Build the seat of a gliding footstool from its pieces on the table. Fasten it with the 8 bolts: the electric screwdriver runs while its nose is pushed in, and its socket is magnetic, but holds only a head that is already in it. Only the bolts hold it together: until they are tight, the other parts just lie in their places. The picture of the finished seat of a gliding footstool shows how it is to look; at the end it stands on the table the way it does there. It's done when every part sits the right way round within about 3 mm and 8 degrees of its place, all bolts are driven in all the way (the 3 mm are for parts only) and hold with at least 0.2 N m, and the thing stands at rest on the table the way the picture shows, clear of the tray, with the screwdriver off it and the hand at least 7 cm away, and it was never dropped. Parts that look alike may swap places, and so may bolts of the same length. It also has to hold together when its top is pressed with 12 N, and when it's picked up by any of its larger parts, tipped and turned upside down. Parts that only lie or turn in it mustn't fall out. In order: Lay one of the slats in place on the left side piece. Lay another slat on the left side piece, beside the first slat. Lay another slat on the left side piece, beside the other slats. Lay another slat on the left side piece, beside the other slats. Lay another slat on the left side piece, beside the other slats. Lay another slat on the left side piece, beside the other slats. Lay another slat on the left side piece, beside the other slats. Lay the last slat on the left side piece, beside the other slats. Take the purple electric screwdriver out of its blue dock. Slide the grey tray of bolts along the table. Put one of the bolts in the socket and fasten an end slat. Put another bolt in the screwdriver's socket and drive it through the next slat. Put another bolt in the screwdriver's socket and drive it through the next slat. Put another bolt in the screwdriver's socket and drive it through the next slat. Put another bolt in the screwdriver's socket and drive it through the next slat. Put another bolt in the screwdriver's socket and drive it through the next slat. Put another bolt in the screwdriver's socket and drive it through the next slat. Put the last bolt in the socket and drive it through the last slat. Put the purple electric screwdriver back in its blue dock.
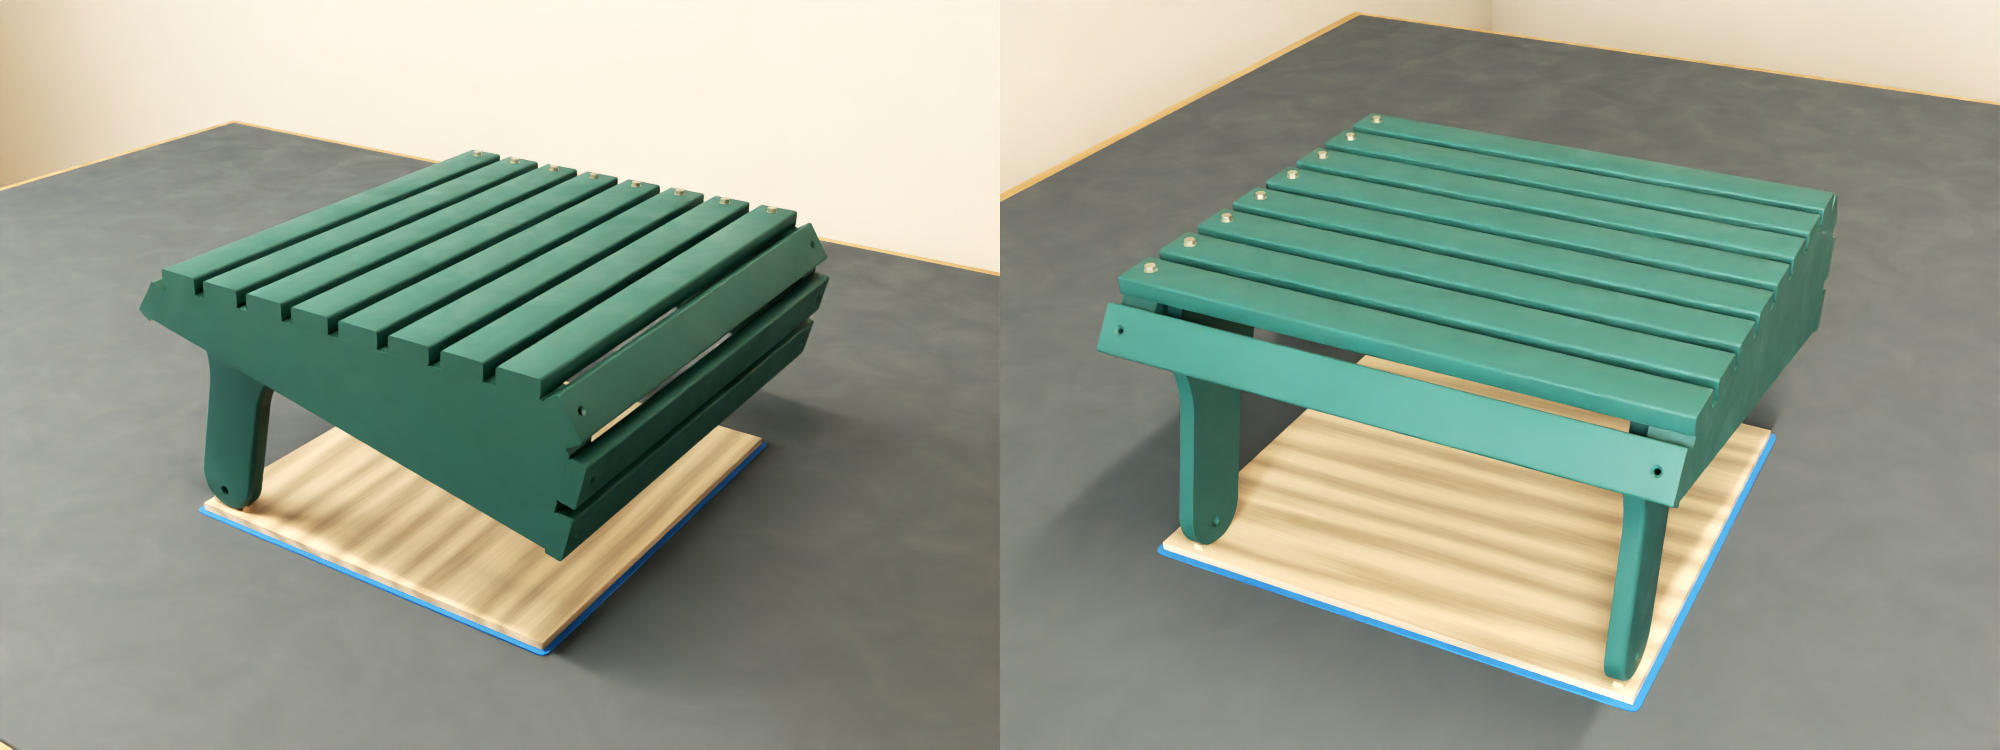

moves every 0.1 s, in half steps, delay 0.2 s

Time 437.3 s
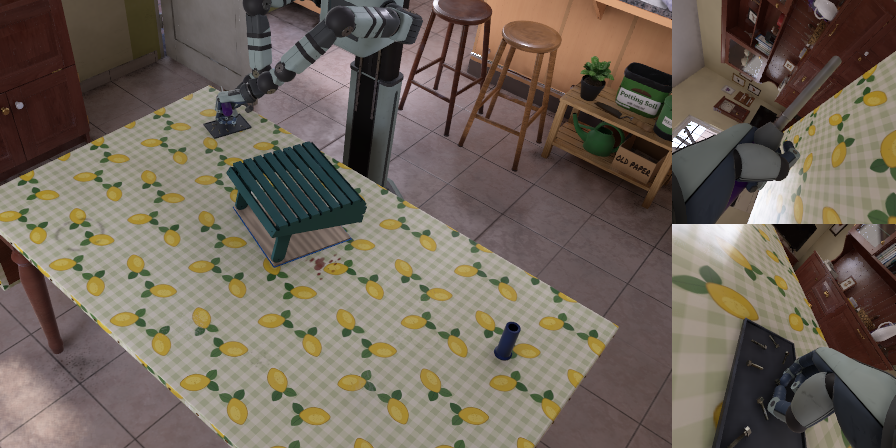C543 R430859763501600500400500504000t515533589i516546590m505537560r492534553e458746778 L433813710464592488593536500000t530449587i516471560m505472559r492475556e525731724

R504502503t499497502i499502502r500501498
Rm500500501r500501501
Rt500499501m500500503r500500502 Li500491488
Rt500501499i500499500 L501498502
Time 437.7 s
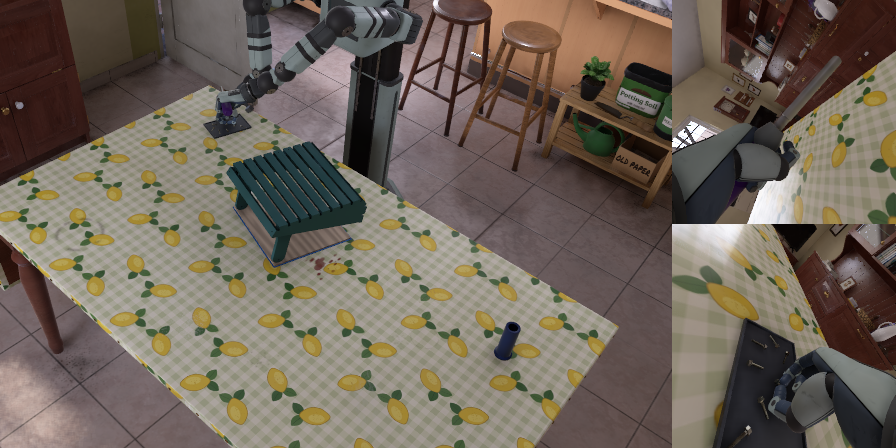C543 R430859763500600500400500504000t515533589i516546590m505537557r492534551e458746777 L433813710464592488593536500000t530449587i516471560m505472559r492475556e525731724

R501502502t501504498i501497499m500500499r500500499
Rr500500498
Rt500502500i500498500m500500497 Li501491488
Rm500500497r500501498
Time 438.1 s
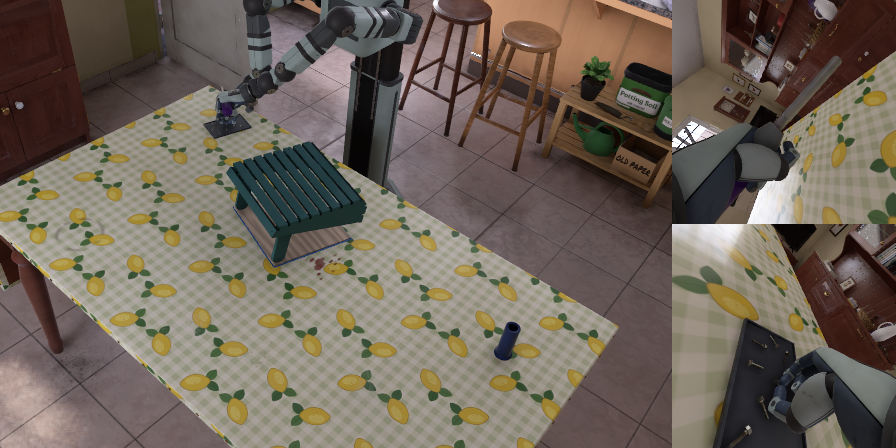C543 R430859763500600500400500504000t515533589i516545590m505537559r492534552e458746777 L433813710464592488593536500000t529448587i516471560m505472559r492475556e525731724

Rt500503499i500498499 Lr499491486
Ri500497499m500500498r500501498
Rm500501498r500501498
Li502491488
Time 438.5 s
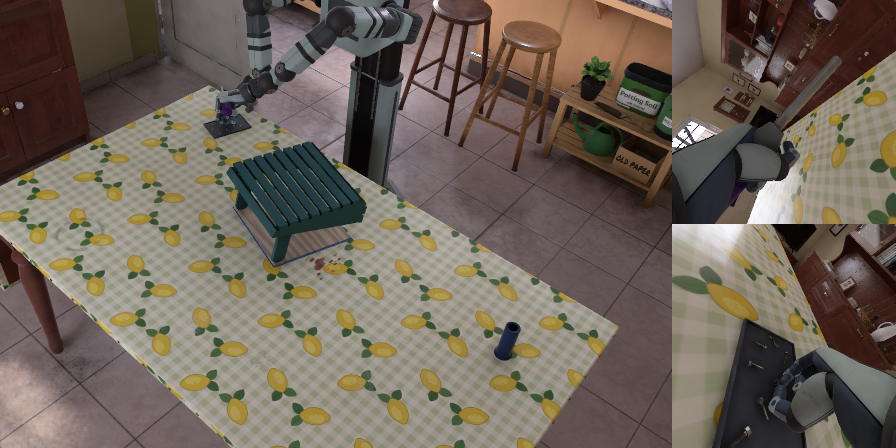C543 R430859763500600500400500504000t515533589i516545590m505537555r492535549e458746778 L433813710464592488593536500000t529448587i516471560m505472559r492475556e525731724

Rt501504499 Lr499490487
Rm500500499r500500499
hold
hold
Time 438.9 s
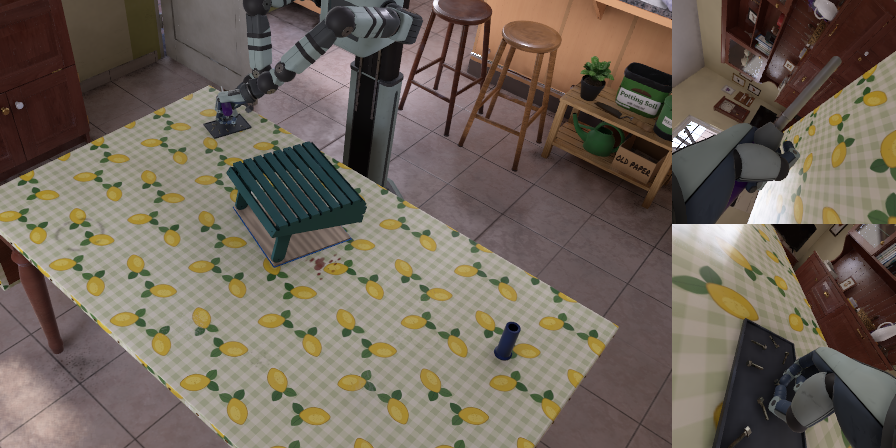C543 R430859763500600500400500504000t515534589i516545590m505538553r492536548e458746778 L433813710464592488593536500000t530448587i516471560m505472559r492475556e525731724

hold
R502498504
R502496504
R501494502
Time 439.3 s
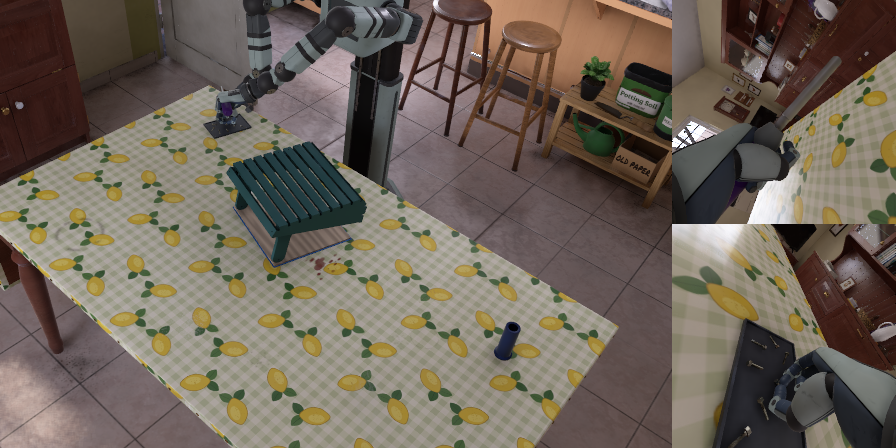C543 R430859763500600500400500504000t515534589i516545590m505538553r492536547e458746778 L433813710464592488593536500000t530448587i517471560m505472559r492475556e525731724

R503490501i501496498
R503486501
R501482502
R501482502i501496498
